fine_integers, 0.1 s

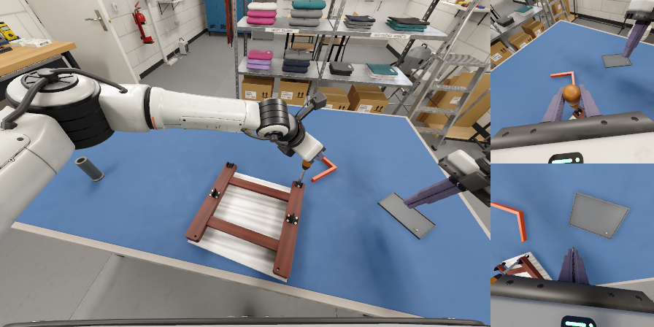R 402 -493 116, 2 40 -92, -80 -54 -25, 2. L 522 -210 210, 37 -61 -70, -86 -51 0, 35. Base. Camera 148 0 583, 66 0 -75, -1 -100 0
40238,-49261,11571,-24584,12462,2281,179,52174,-20981,20954,22515,-12753,9497,3489,0,0,0

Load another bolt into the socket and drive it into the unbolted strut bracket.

40425,-46951,11641,-25039,9012,1941,0,52183,-20983,20358,22533,-12749,9464,7,2,-3,0
